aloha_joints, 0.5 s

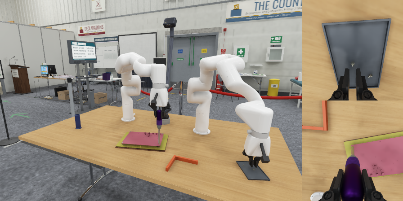R joints 35 31 23 77 -13 74 53, 447 154 232, 2 1 -100, 10 -99 -1, 31. L joints -19 26 -23 117 10 45 -30, 431 657 43, -10 -4 -99, 31 -95 0, 11. Camera 1371 569 547, -87 -44 -23, -45 89 -1
[-0.332, 0.450, -0.394, 2.043, 0.182, 0.784, -0.520, 0.12, 0.607, 0.539, 0.409, 1.341, -0.225, 1.286, 0.922, 0.35]

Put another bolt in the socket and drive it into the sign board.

[-0.332, 0.450, -0.394, 2.043, 0.182, 0.784, -0.521, 0.12, 0.603, 0.528, 0.411, 1.366, -0.223, 1.271, 0.924, 0.00]
